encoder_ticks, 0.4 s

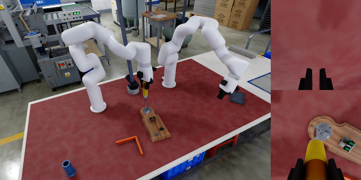R joints 32 -20 23 134 8 64 120, 262 -13 234, 0 0 -100, 93 36 0, 34. L joints -8 18 -27 122 33 61 20, 458 510 79, 0 -41 -91, 97 -23 11, 10. Camera 1057 -404 858, -74 30 -60, 41 91 -6
2417,1823,2309,3576,2138,2779,3409,34,1961,2257,1740,3433,2420,2744,2273,10

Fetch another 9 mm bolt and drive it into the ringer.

2417,1822,2308,3574,2138,2781,3409,21,1992,2272,1664,3428,2419,2654,2655,10
